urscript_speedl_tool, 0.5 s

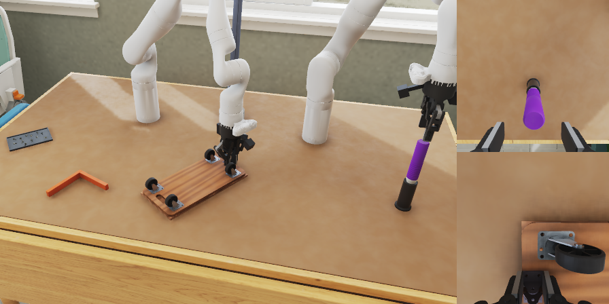R 13 827 1138, 0 100 0, -74 0 -67, 22. L 526 589 953, 0 100 0, 22 0 98, 65. Camera 868, 0 57 82, 100 0 0

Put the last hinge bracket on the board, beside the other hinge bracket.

speedl(in_tool([0.000, 0.000, -0.001, 0.00, 0.00, 0.00]), a=5) # right
rq_move(145) # right
speedl(in_tool([-0.003, 0.001, 0.024, 0.00, 0.00, 0.00]), a=5) # left
rq_move(62) # left
